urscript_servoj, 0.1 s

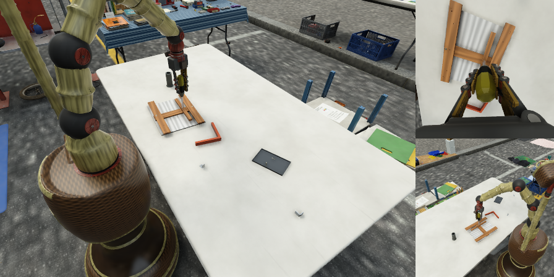R joints -28 15 20 97 -2 47 103, 529 255 155, 2 -1 -100, 96 27 1, 32. Torso joints 140. Base. Camera 77 -776 814, 38 63 -68, 86 -52 -1
servoj([-0.4818, 0.2651, 0.3545, 1.6976, -0.0263, 0.8141, 1.8011])
rq_move(193)
set_torso([0.140])
set_base([0.000, 0.000, 0.0000])

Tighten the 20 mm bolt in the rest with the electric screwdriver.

servoj([-0.4817, 0.2649, 0.3604, 1.7029, -0.0305, 0.7972, 1.8042])
rq_move(255)
set_base([0.000, 0.000, 0.0004])
